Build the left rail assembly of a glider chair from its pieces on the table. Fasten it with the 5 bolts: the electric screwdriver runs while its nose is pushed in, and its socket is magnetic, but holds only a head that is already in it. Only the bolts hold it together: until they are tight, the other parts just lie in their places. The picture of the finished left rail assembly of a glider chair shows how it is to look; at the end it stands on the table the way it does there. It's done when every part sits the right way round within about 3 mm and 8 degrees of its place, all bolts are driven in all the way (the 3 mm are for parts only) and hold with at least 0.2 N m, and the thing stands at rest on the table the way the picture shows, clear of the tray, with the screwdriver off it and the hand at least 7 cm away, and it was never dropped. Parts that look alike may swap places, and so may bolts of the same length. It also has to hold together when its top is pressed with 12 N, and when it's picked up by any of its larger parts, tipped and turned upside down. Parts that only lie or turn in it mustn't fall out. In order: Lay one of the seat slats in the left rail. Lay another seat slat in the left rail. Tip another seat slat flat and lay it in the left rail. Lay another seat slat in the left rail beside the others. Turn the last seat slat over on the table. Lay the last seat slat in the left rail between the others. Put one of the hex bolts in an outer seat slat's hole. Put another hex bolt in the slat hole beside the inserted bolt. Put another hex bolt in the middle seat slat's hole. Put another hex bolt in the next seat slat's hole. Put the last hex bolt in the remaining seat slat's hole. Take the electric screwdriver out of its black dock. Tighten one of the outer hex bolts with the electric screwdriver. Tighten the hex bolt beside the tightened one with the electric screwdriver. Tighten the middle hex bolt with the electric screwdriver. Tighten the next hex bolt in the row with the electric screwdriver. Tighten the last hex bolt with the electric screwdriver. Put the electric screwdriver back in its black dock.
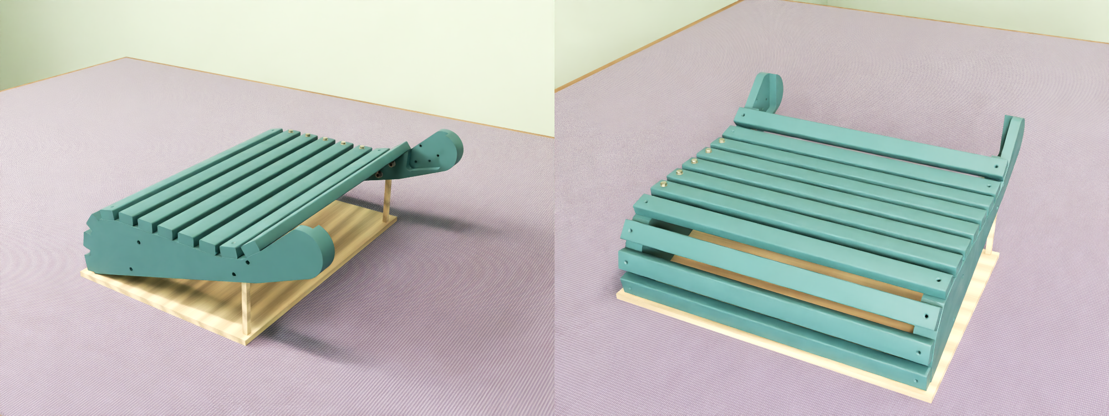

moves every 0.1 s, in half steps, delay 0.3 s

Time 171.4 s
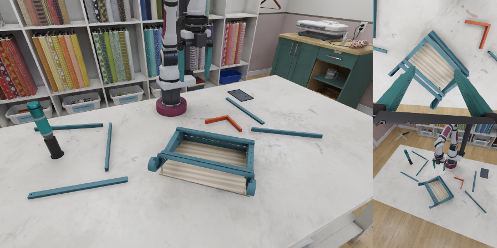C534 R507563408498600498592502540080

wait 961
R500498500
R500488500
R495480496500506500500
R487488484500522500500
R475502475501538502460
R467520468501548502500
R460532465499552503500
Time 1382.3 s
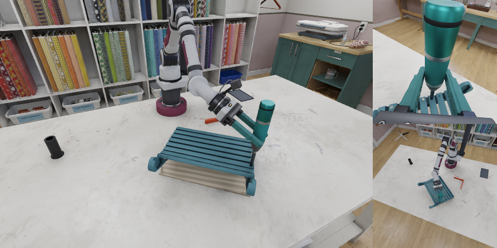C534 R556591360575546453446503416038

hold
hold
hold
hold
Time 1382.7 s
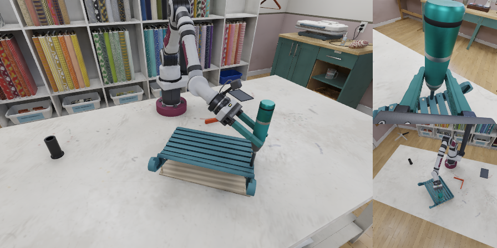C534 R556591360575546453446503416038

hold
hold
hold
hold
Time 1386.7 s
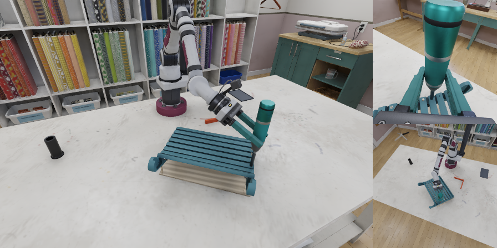C534 R556591360575546453446503416038

hold
hold
hold
hold
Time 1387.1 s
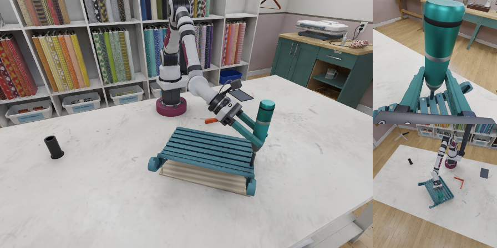C534 R556591360575546453446503416038

hold
hold
hold
hold
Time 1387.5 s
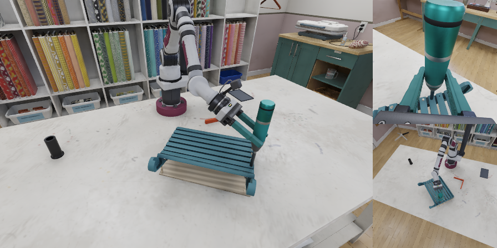C534 R556591360575546453446503416038

hold
hold
hold
hold
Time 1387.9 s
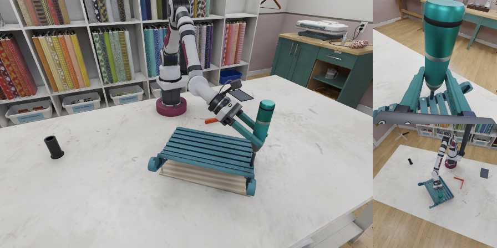C534 R556591360575546453446503416038

hold
hold
hold
hold
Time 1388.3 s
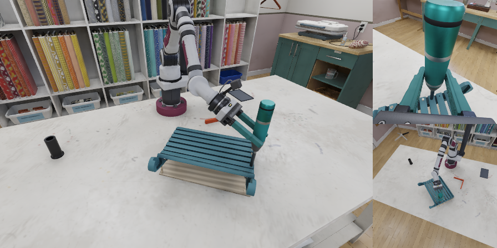C534 R556591360575546453446503416038

hold
hold
hold
hold
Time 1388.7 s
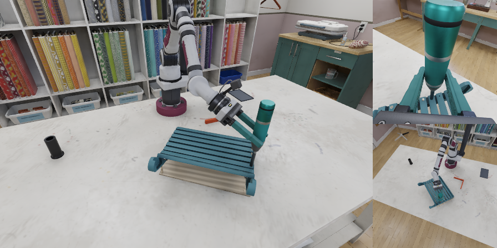C534 R556591360575546453446503416038

hold
hold
hold
hold
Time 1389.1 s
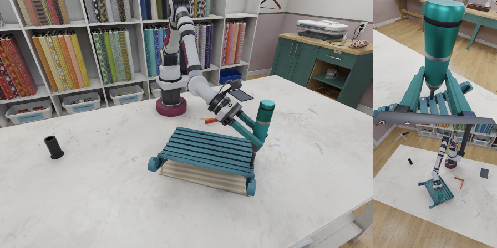C534 R556591360575546453446503416038

hold
hold
hold
hold
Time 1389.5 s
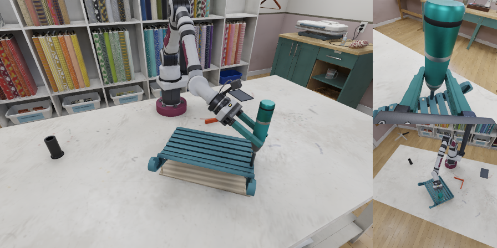C534 R556591360575546453446503416038

hold
hold
hold
hold
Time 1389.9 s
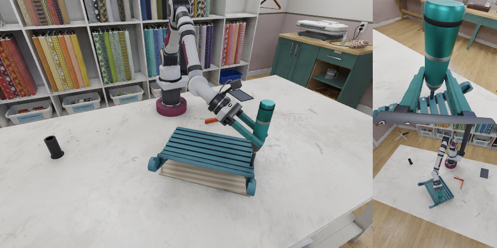C534 R556591360575546453446503416038

hold
hold
hold
hold
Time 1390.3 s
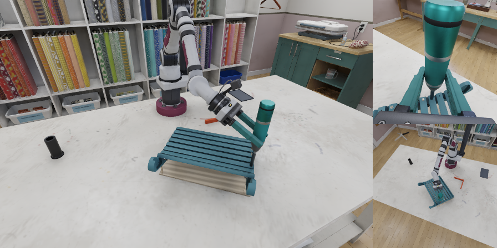C534 R556591360575546453446503416038

hold
hold
hold
hold
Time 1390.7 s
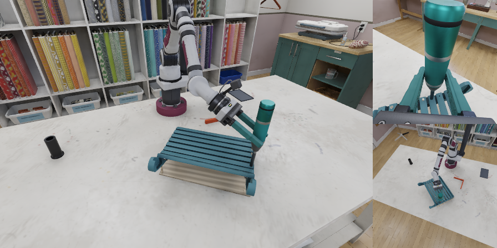C534 R556591360575546453446503416038

hold
hold
hold
hold
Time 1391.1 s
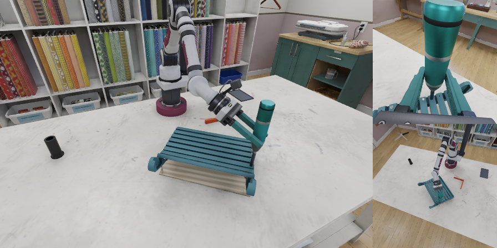C534 R556591360575546453446503416038

hold
hold
hold
hold
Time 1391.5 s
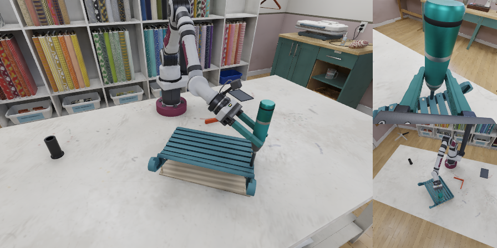C534 R556591360575546453446503416038

hold
hold
hold
hold
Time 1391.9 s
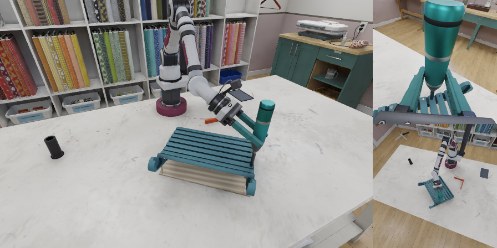C534 R556591360575546453446503416038

hold
hold
hold
hold
